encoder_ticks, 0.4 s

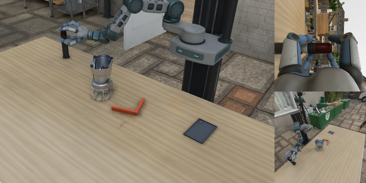R joints 93 -62 72 78 52 -48 89, 499 -663 168, 46 -89 0, -63 -32 71, 73, tips 0 -45 158, 46 0 158, 0 47 157, -46 0 157. Torso joints 578. Base. Camera 1651 741 888, -68 -49 -54, -60 80 3
3103,1344,2872,2938,2640,1507,3056,73,0,-45,158,46,0,158,0,47,157,-46,0,157,578,0,0,2048

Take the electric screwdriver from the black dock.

3103,1345,2872,2938,2640,1507,3056,58,0,-37,158,37,0,158,0,40,157,-38,0,157,578,0,0,2048
